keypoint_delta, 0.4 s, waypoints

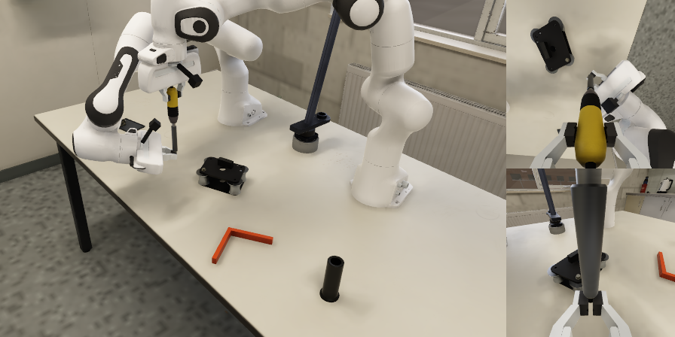R -218 678 1152, 96 21 21, 21 0 -98, 5. L -208 484 1153, -1 100 -1, -63 -1 -78, 31. Camera 818, 2 53 85, 100 -4 0

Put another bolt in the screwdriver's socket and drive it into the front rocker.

R500500500497499517504499483 L500500500520500524481500476
